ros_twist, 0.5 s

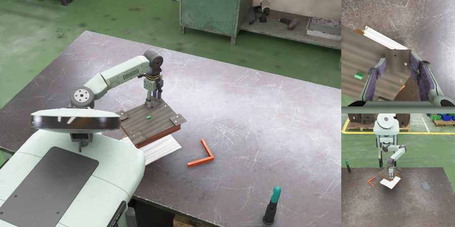R 788 77 205, 1 5 -100, 99 -13 0, 58. Base. Camera -470 -560 1448, 67 29 -69, 39 -92 -1

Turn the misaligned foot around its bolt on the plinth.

twist: {linear: {x: 0.000, y: 0.000, z: 0.000}, angular: {x: 0.00, y: 0.00, z: 0.00}}
gripper: {position: 0.045}
cmd_vel: {linear: {x: 0.000, y: 0.000}, angular: {z: 0.000}}
